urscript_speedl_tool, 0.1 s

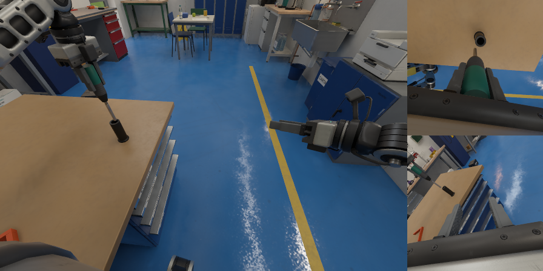R 208 274 316, -67 34 65, 73 40 55, 50. L -345 229 462, 0 100 0, 24 0 97, 34. Base. Head 14 45. Camera 504, 0 71 71, 100 0 0

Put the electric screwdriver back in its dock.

speedl(in_tool([0.000, 0.000, 0.000, 0.00, 0.00, 0.00]), a=5) # right
rq_move(138) # right
speedl(in_tool([0.050, 0.003, 0.008, 0.00, -0.01, -0.69]), a=5) # left
rq_move(255) # left
set_base([0.000, 0.000, 0.00])
set_head([0.00, 0.00])
